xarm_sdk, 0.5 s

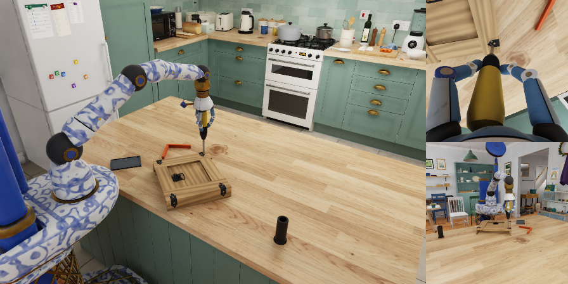R 670 -116 210, 5 0 -100, 95 29 4, 27, tips 0 -37 146, 13 5 145, -13 6 146. Base. Camera -382 -933 868, 70 51 -49, 59 -81 0
arm.set_servo_cartesian([670.0, -115.6, 209.9, 177.5, 0.7, 107.1])
arm.set_gripper_position(163)
arm.move_thumb(0.0, -36.5, 145.7)
arm.move_index(12.9, 4.9, 145.2)
arm.move_middle(-13.4, 5.6, 146.5)
base.move(0.0, 0.0, 0.0)

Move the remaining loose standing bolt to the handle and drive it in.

arm.set_servo_cartesian([665.9, -114.1, 211.0, 177.0, 0.9, 129.0])
arm.set_gripper_position(73)
arm.move_thumb(0.0, 1.2, 127.6)
arm.move_index(-7.2, -18.1, 126.2)
arm.move_middle(10.5, -20.4, 122.5)
base.move(0.0, 0.1, 0.0)
